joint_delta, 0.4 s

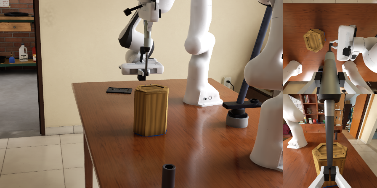R joints -44 4 53 153 94 79 25, 426 -115 234, 0 100 -10, 100 0 0, 2. L joints -61 -16 104 95 15 81 41, 427 -105 443, 1 0 -100, 0 -100 0, 31. Camera 859 1435 626, -25 -92 -29, -97 25 3

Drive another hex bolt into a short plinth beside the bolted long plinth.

R502508499498499497495502 L500501501503500497495490
